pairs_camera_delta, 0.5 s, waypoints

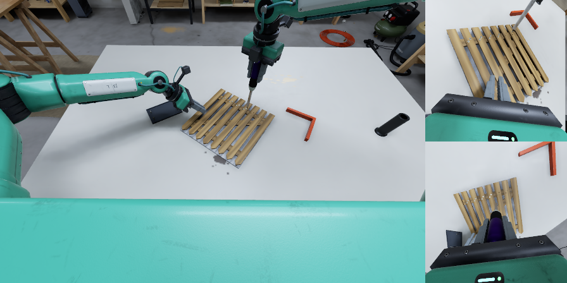R 147 -227 581, 0 51 86, 76 56 -34, 29. L -44 -135 696, 71 32 63, 30 68 -67, 7. Base. Camera 610, 0 -52 -86

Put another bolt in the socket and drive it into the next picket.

R: position x=+38 y=-1 z=+28 rotation rx=+0.1 ry=+0.1 rz=-0.1 grip=-29 | L: position x=-42 y=-10 z=+26 rotation rx=-18.8 ry=-30.2 rz=-11.5 grip=+1 | base forward=+0 left=+0 turn_left=+0.1
